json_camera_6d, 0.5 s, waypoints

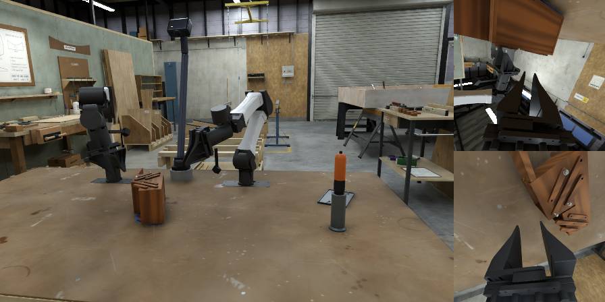R -357 62 1046, 24 96 12, 95 -21 -22, 40. L -135 40 1077, -78 39 -49, 59 17 -79, 16. Camera 419, -3 -98 -21
{"right": {"position": [-0.357, 0.062, 1.046], "rotation": [0.181, -0.171, 0.968, 0.953, -0.214, -0.216], "gripper": 0.040}, "left": {"position": [-0.135, 0.040, 1.077], "rotation": [0.229, 0.904, 0.361, 0.589, 0.166, -0.791], "gripper": 0.016}}

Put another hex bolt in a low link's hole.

{"right": {"position": [-0.357, 0.062, 1.046], "rotation": [0.181, -0.171, 0.968, 0.953, -0.214, -0.216], "gripper": 0.040}, "left": {"position": [0.030, 0.070, 1.071], "rotation": [0.238, 0.798, 0.554, 0.911, 0.016, -0.412], "gripper": 0.016}}
